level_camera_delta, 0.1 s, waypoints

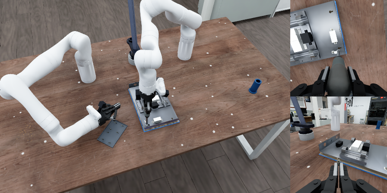R -141 1014 733, 67 20 71, 73 1 -69, 2. L 22 922 665, 1 100 0, 9 0 -100, 34. Camera 1096, 1 78 62, 100 -1 0

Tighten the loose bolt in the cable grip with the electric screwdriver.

R500500500499500500498 L500507500500500500466
